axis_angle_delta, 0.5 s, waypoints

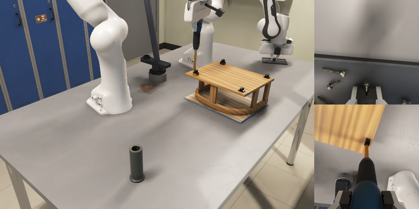R 288 -79 346, 2 0 -100, 19 -98 1, 34. L 376 717 16, 0 0 -100, 85 53 0, 2. Camera 939 -1093 620, -58 67 -47, 76 65 0

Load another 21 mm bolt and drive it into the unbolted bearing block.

right position: 0.0 0.0 -0.4; rotation: 0.30 0.90 -0.31 0.6; gripper: 0.0
left position: 0.0 0.0 0.0; rotation: 0.40 0.90 0.20 0.1; gripper: 0.0
